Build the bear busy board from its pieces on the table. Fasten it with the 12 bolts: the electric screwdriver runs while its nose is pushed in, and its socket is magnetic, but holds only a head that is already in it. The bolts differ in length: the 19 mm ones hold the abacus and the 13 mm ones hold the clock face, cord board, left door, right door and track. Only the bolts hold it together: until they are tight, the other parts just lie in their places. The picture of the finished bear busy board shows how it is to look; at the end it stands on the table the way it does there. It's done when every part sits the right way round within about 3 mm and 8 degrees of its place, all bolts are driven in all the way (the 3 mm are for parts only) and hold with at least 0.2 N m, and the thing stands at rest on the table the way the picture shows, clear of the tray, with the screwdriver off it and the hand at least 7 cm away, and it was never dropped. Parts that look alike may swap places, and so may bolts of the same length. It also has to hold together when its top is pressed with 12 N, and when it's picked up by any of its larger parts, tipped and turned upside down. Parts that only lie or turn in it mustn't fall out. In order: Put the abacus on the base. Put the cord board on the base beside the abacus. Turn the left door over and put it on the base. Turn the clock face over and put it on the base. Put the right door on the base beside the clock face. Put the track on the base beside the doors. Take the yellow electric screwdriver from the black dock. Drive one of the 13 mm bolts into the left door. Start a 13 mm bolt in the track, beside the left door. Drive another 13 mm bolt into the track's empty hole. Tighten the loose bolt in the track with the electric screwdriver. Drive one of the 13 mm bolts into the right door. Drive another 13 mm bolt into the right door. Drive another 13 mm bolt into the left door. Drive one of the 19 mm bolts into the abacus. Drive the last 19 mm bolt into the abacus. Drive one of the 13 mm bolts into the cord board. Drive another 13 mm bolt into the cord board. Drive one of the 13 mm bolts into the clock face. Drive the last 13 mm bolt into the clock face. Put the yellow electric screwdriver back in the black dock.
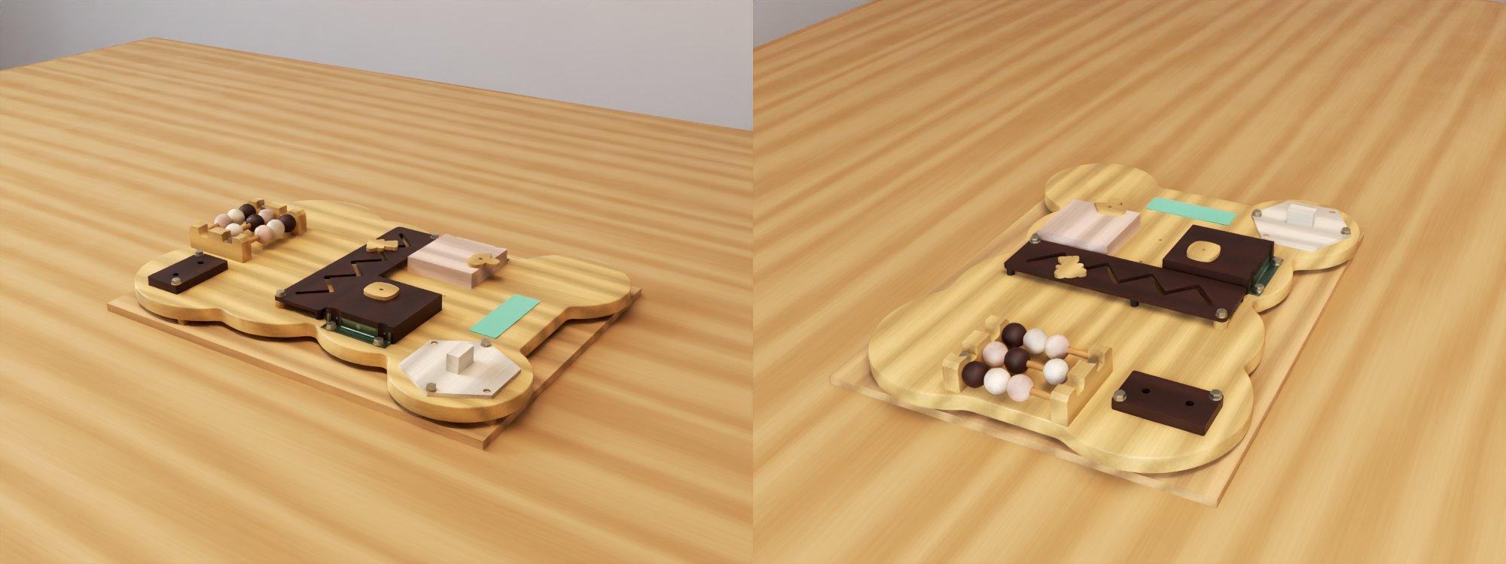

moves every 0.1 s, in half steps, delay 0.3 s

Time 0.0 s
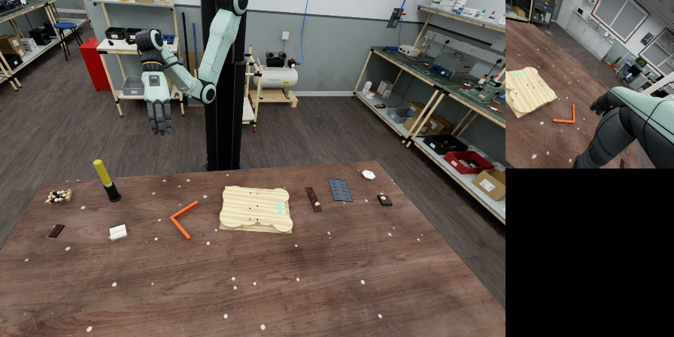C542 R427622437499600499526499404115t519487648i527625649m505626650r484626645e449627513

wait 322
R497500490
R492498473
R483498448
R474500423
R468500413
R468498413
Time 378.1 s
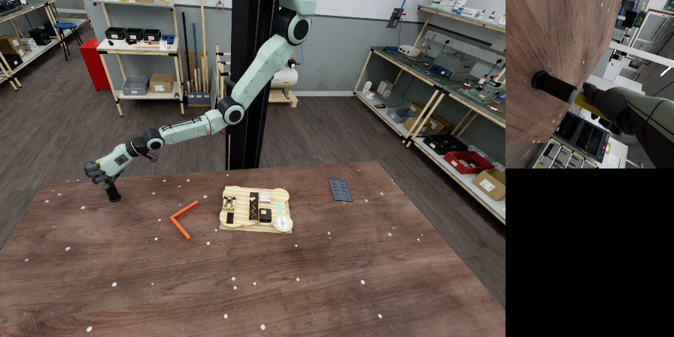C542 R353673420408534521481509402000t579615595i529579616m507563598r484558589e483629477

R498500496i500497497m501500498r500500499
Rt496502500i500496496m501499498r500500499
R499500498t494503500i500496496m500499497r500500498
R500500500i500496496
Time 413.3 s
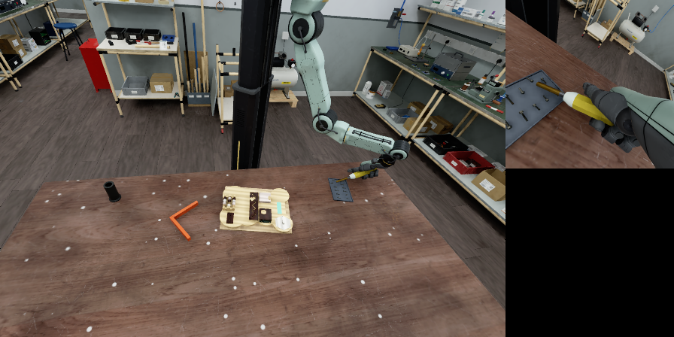C542 R661708453501595468486532594000t579615595i528544591m507539571r486537561e596640488

R493502499
R496500500
R496500500i500500496
hold
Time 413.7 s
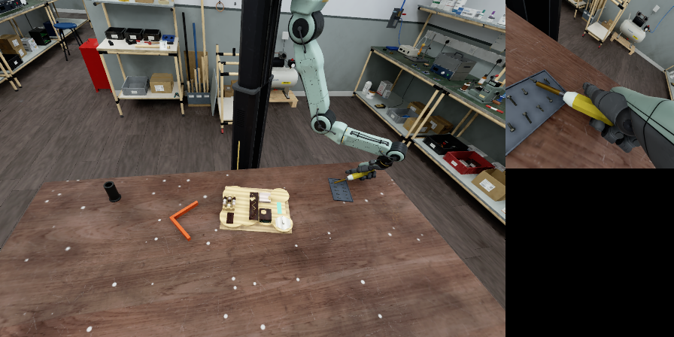C542 R659709453501595468486532594000t579615595i528544591m507539571r486537561e595641488

hold
hold
hold
hold
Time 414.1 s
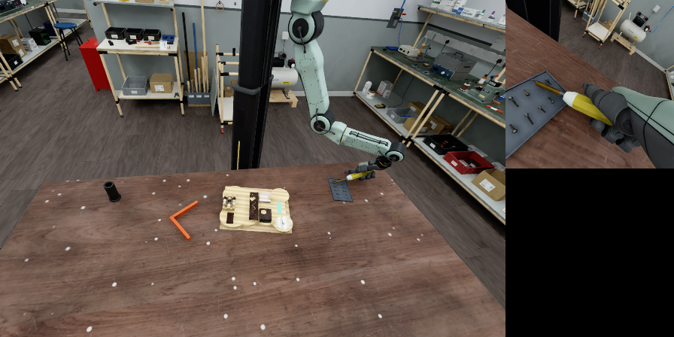C542 R658709453500595468486532594000t579615595i528544591m507539571r486537561e595641488

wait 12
R497498499
R496500500
R495500503
R496498502
hold
hold
hold
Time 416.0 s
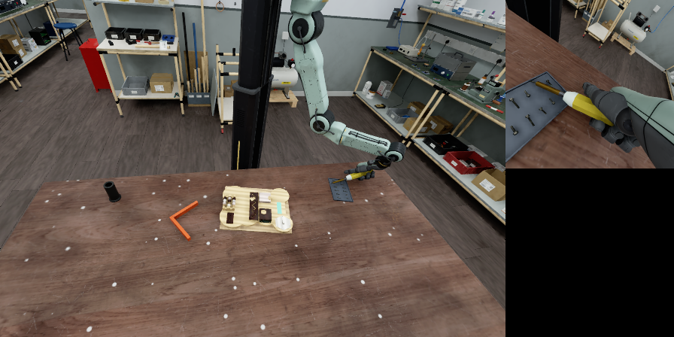C542 R657709453500595468486532594000t579615595i528544591m507539571r486537561e594641488

hold
hold
hold
R499500498
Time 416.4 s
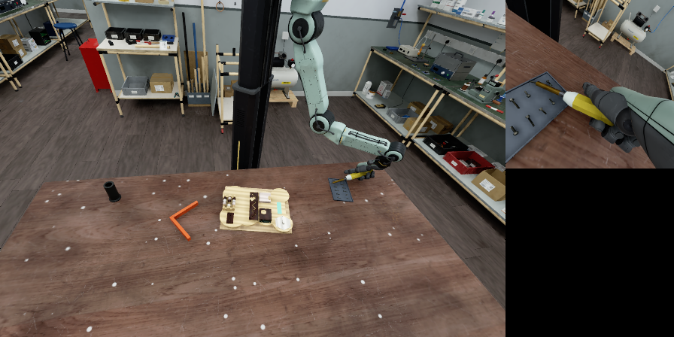C542 R657709453500595468486532594000t579615595i528544591m507539571r486537561e594641488

R500500491500504500500
R499498487500510500500
R500498484502512499500
R500498484501512497500
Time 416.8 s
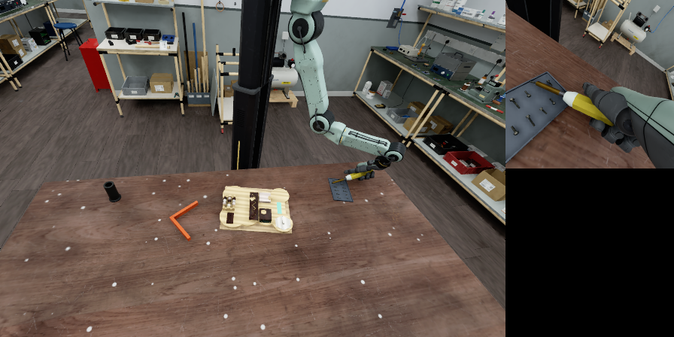C542 R657710452500595468487532594000t579615595i528544591m507539571r486537561e594641488

R500498484499512498500
R500498484500510500500
R500496488500506500500
R500494496
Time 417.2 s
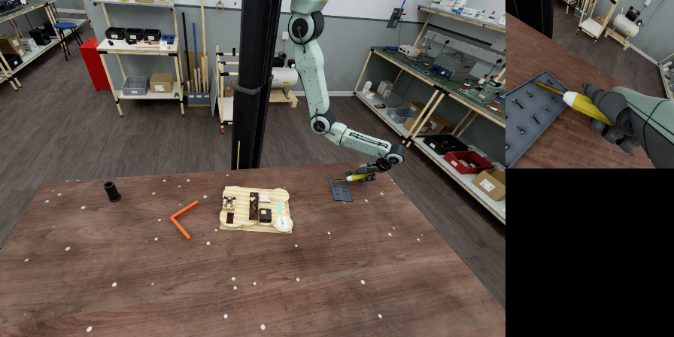C542 R657709449497595468496532595000t579615595i528544591m507539571r486537561e594640486

R498494501
hold
R498496501
hold
